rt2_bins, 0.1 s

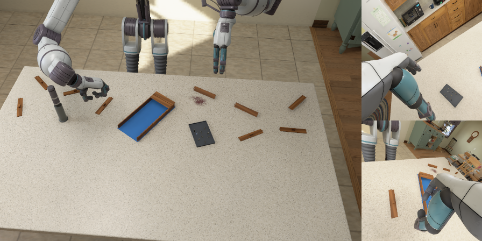R 536 -150 157, 0 0 -100, -47 89 -1, 17, tips 24 32 133, 26 84 135, 8 54 93. L 520 417 440, 0 -1 -100, -100 0 0, 119, tips 21 14 152, 30 -130 154, 6 -130 154. Base. Camera 1633 339 1376, -63 -4 -77, -8 100 1

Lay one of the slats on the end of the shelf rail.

0 121 128 120 128 128 143 219 128 128 128 128 128 128 128 128 128 128 128 128 128 128 128 0 128 128 128 128 128 128 128 128 128 128 128 128
